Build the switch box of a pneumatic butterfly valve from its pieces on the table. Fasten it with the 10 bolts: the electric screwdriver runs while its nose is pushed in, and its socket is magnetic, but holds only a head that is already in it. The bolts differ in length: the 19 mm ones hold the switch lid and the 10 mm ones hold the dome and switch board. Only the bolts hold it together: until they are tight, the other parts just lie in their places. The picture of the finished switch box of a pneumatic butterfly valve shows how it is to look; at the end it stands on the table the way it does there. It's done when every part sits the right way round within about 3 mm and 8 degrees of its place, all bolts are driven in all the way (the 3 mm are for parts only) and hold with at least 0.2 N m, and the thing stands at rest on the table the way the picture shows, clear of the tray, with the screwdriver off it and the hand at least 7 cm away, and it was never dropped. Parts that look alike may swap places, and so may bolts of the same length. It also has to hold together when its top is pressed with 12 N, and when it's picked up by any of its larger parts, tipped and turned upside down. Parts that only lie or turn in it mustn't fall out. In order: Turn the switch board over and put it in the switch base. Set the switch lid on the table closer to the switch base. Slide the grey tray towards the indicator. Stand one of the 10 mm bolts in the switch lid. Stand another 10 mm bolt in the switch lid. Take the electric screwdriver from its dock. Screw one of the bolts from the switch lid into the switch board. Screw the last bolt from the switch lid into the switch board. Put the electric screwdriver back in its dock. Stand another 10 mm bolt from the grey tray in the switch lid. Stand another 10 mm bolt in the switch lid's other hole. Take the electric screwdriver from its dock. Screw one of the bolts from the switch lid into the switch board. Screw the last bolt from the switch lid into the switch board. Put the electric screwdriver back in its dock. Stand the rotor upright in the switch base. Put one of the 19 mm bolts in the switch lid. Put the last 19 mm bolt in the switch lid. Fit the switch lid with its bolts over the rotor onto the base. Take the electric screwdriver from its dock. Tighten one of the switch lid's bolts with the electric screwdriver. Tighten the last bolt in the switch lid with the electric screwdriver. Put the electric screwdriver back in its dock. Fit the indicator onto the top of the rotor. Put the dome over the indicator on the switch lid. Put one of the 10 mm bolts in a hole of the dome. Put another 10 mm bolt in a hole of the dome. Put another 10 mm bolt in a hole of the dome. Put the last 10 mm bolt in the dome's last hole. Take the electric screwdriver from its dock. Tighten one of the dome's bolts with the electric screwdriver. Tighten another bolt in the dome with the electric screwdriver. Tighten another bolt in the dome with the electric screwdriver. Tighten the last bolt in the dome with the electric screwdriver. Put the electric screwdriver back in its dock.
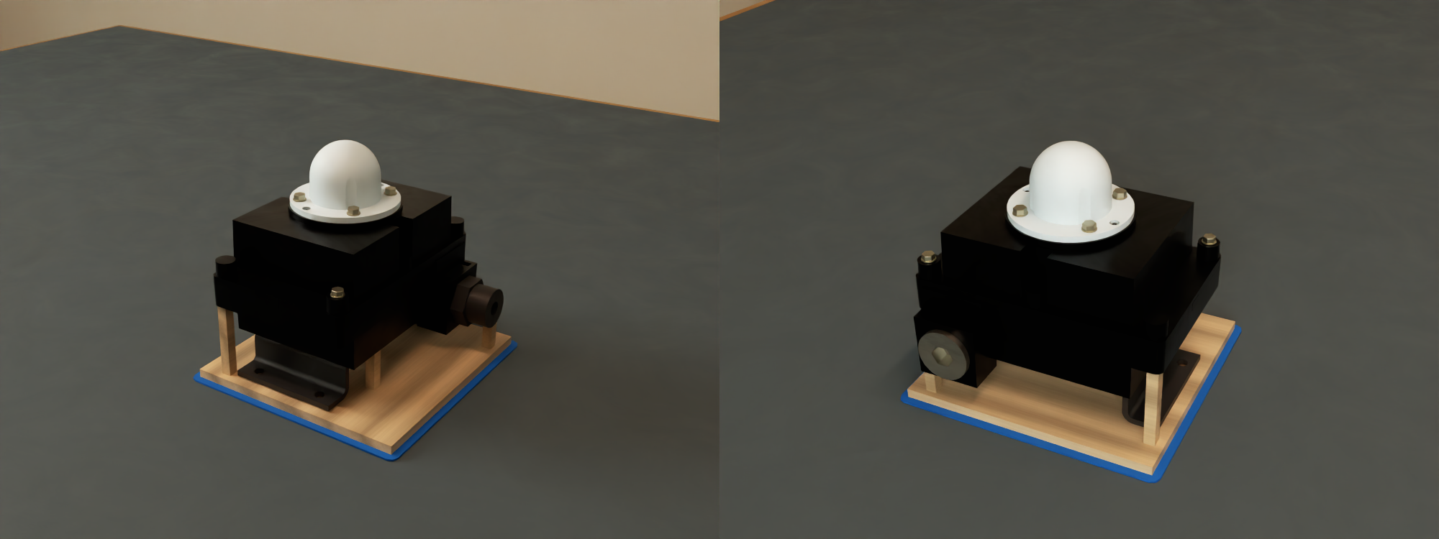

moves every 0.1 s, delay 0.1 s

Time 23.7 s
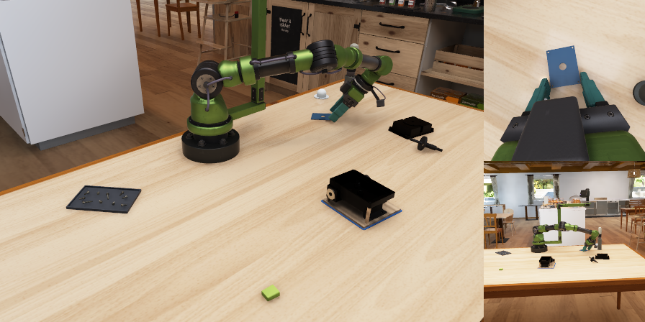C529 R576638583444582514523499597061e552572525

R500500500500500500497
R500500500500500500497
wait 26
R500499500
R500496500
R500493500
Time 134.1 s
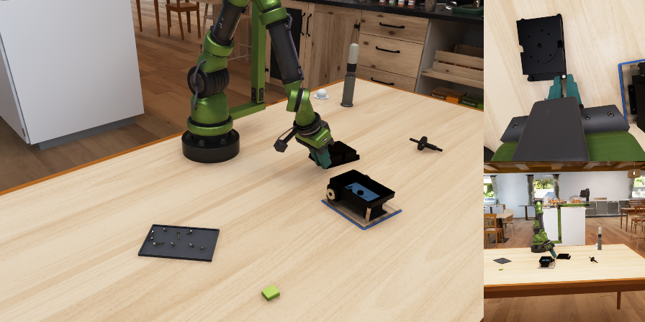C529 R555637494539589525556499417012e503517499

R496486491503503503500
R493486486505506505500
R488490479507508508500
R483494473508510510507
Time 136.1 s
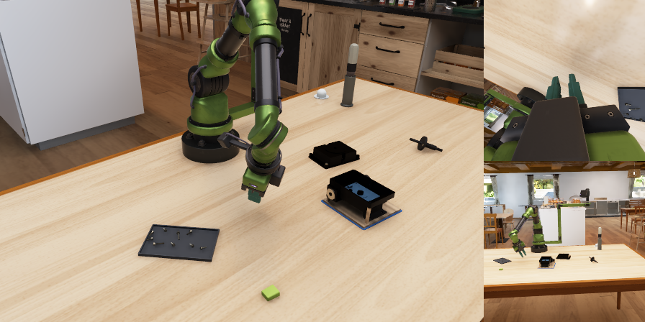C529 R507629442492587549462542418019e508532476

R462502482502511515500
R461502484502511516500
R461503485501511516500
R461503484500510516500
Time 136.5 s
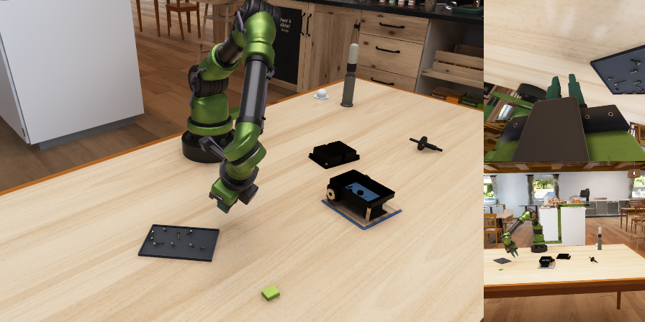C529 R490630434481582554440533428019e508540468

R460504485500510516500
R460505487500510516500e498525482
R461505489500510516500
R463506492500509515500
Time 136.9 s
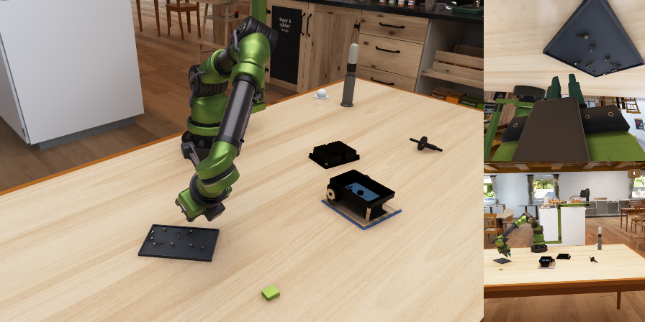C529 R473632428471576558423517438019e507549460

R470507495499506511500
R478507497499504508500
R488507499499502505500
R495505500
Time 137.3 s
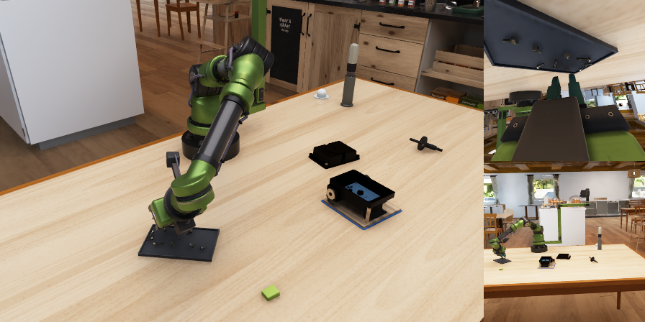C529 R460634425464571560415502447019e504557455

R499503500500500501500
hold
hold
hold
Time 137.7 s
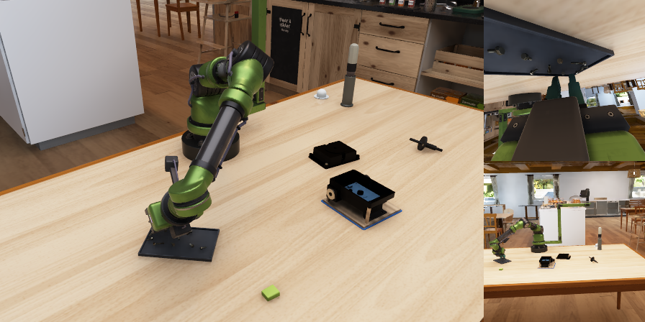C529 R459636425463570560415500448019e504559454

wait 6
R500500500500500500494
hold
R500501500
R499503500500499500500
R499504500
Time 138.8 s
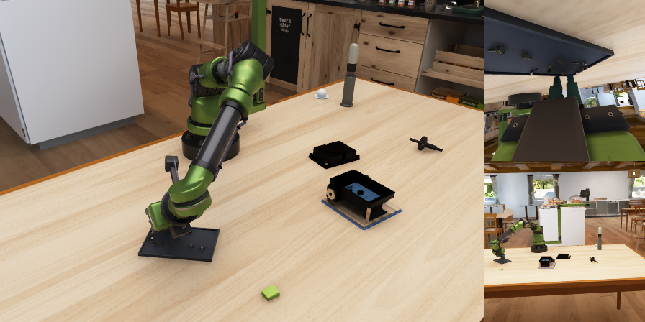C529 R459636425463571560415500447013e504558454

R500503500
R500503500
hold
R500502500
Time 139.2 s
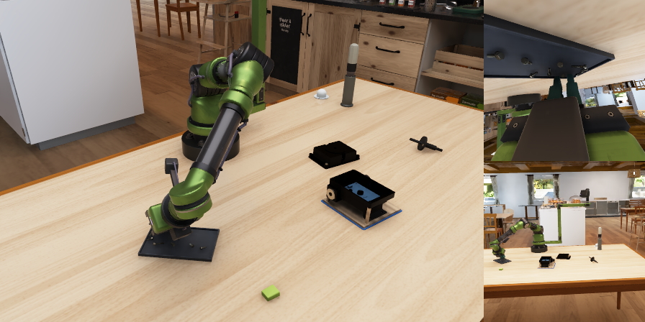C529 R459637425462571560415500447013e504559454

R500501500500500500495
hold
R500501500500500500495
hold
hold
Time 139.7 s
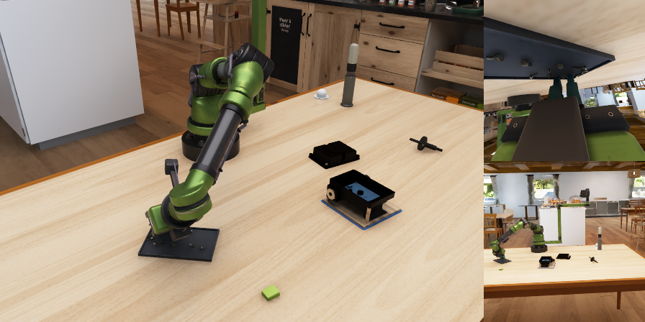C529 R459638425462570560415500447009e504559454

R500501500500500500497
hold
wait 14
R500499500
R501496500
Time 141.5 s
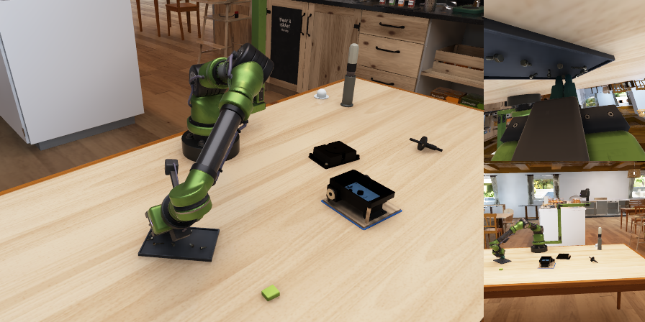C529 R459638425462570560415500447006e504560454

R503490500499500499500
R505484500497500499500
R511481501493501498500
R519480502490502497500
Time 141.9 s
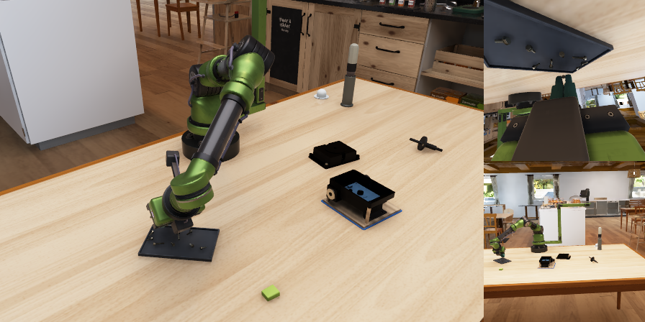C529 R460633425463573558415499447006e505556456

R526481502487503496500
R531483502484504496500
R535484503483505495500e514468534
R538485504483505494500
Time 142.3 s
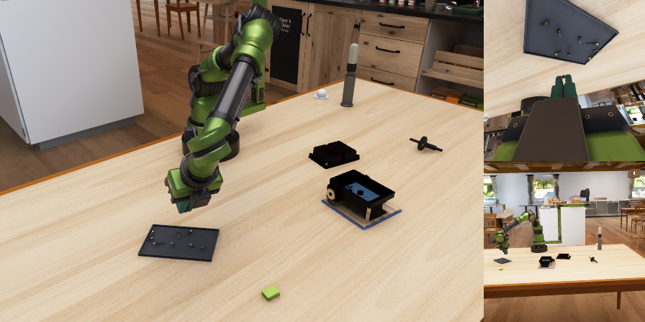C529 R472625426470586542413494452006e509542466

R540486505483506494500
R543487508483507494500
R547487512485507493500
R549487515487508493500
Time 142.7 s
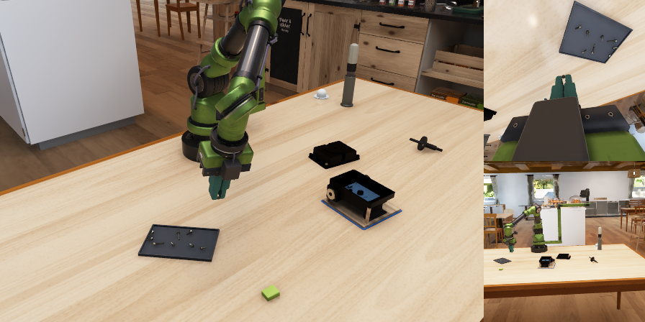C529 R490619429482596521408491462006e513530483

R550488518488509493500e501481542
R550490522490509494500
R548491525493509495500
R547492526495509495500
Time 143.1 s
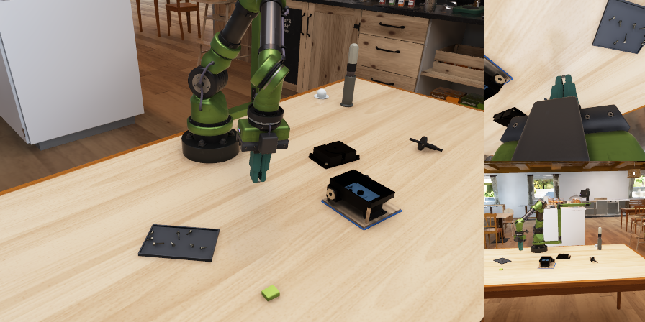C529 R511614438493600506403495475006e512521501

R547495528496509496500
R546498531497509497500e502497528
R544499534499509498500
R542499536500509499500e497497520
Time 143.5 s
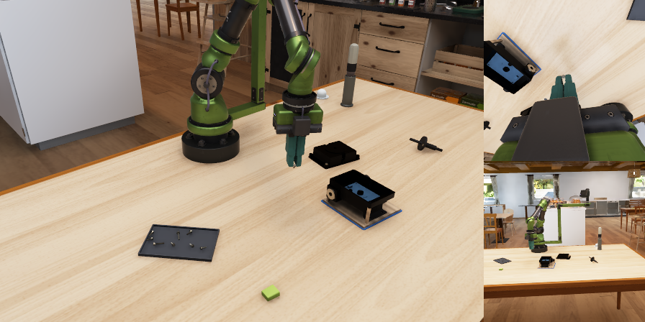C529 R531612451499600500401499488006e511518514

R540499538500509500500e489494513
R537501539499509501500e489494508
R534502541499509502500e492496507
R532503543499509503500e496498506
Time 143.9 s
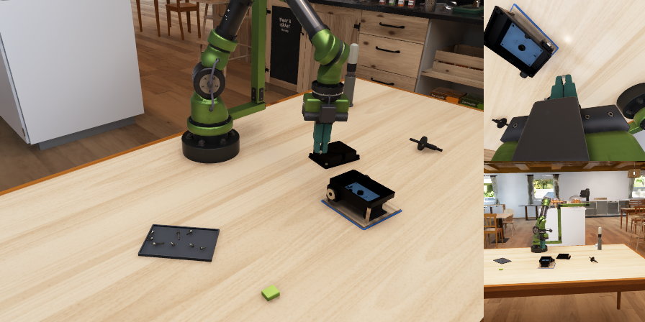C529 R548612467498600499400498502006e508516521

R530505544497509504500e500500506
R528508545496509504500e504502508
R525510545494509504500e508504509
R523511546492509505500e511506510
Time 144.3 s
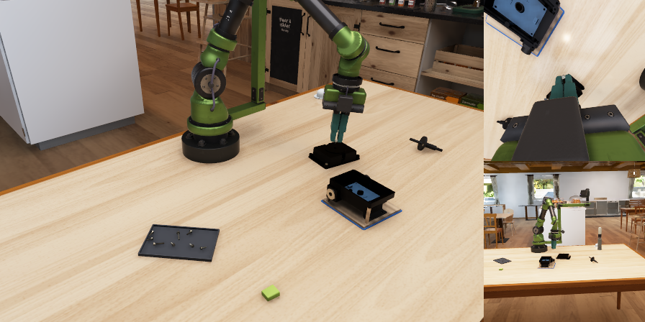C529 R560615487492600495401493515006e508516524

R521512545490509505500
R518514543487509504500
R516516542485509504500
R515517541484508504500
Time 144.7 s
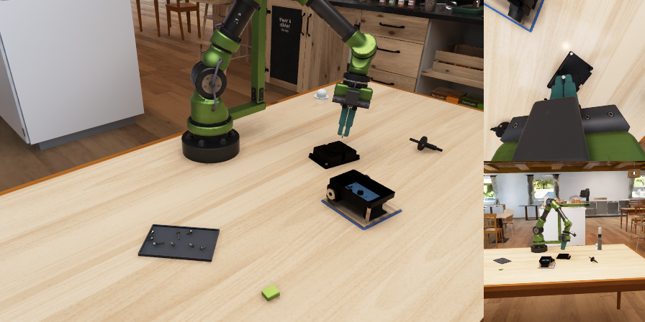C529 R569621506484596479405490529006e515520530

R513519539484507503500
R509521534484506502500
R506521527486505502500
R503519519490503501500
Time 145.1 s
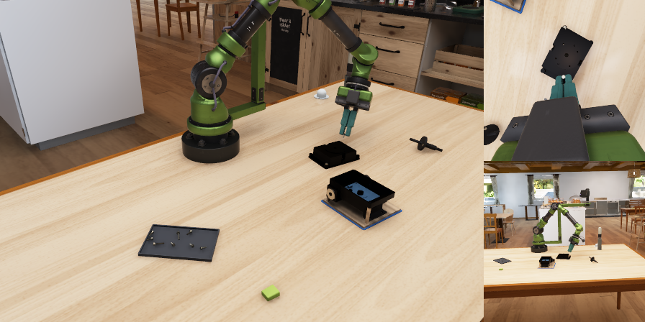C529 R573629522477588459408494540006e525528535

R502516512494501500500e514514500
R501513505
R500509501e506505495
hold
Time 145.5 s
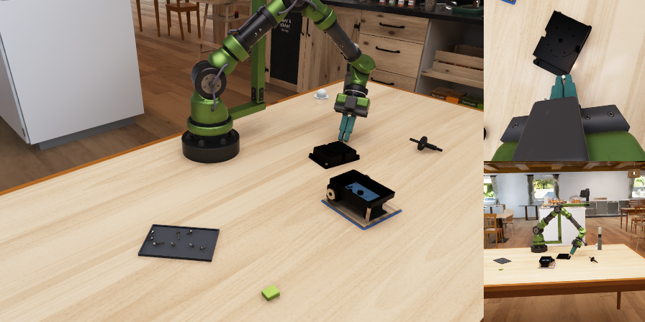C529 R574635526475584452409497542006e532535537

R500501500
hold
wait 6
R500501500e502501495
R500502500
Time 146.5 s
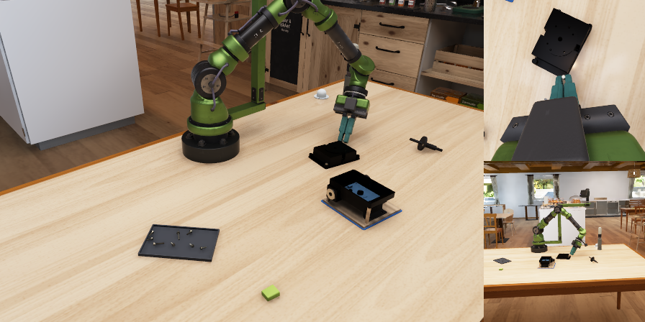C529 R574636526476585453409497541006e533536536

R500502500e503502494
R500502500
R500502499e503503494
R499502500
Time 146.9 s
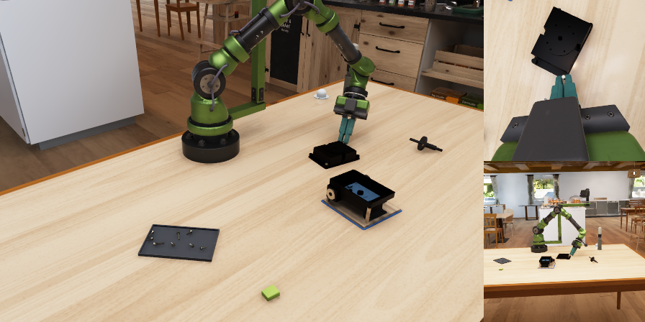C529 R574637526476585453409497541006e534536533

R499502500e503502494
R500503500
Re504503494
R500502500
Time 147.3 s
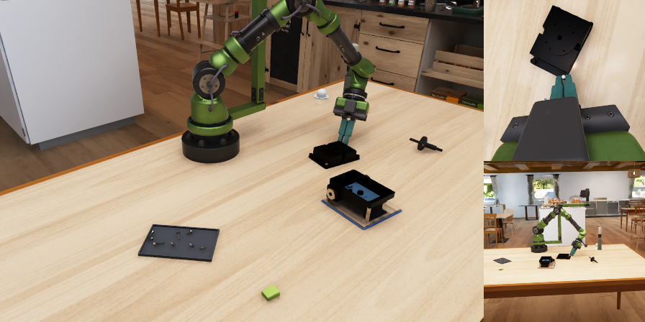C529 R574638526476585452409497542006e535537531

hold
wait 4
R500500500500501500506
hold
hold
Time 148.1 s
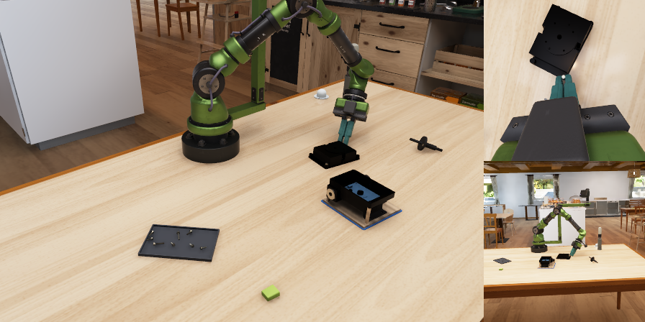C529 R574638526475585453409497542006e535537530

hold
hold
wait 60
R500499500
R500497500
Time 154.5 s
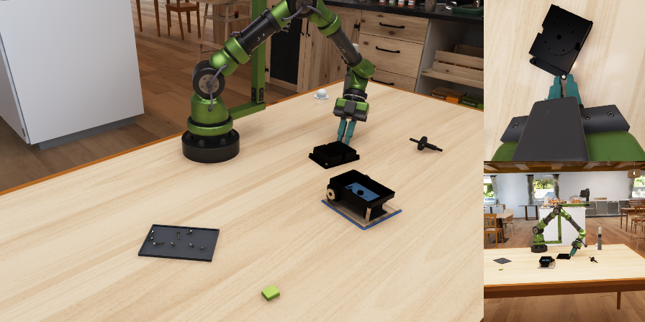C529 R574638526475585453409497542012e535537530

R500494501500499500500
R500490501
R501486503501498501500
R502482506503495502500
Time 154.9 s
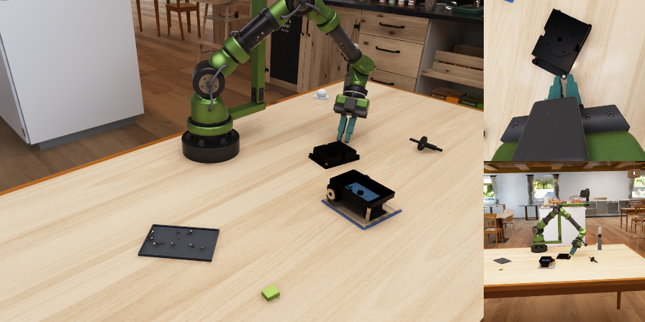C529 R574635526476585453409497541012e534536530

R503480511506491503500
R504480516508488503500
R505481519509486503500
R505482520509485503500
